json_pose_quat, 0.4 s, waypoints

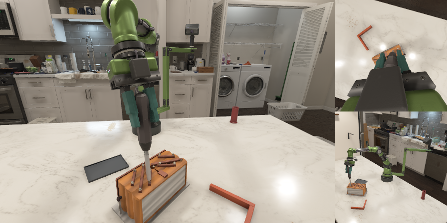R 398 -381 290, 34 -7 -94, -32 -95 -4, 33. Camera 634 -599 417, -59 74 -33, 78 62 0
{"arm": {"position": [0.398, -0.381, 0.290], "rotation": [0.008, 0.970, -0.165, 0.179], "gripper": 0.033}}

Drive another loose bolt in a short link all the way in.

{"arm": {"position": [0.397, -0.380, 0.281], "rotation": [0.009, 0.970, -0.165, 0.179], "gripper": 0.023}}
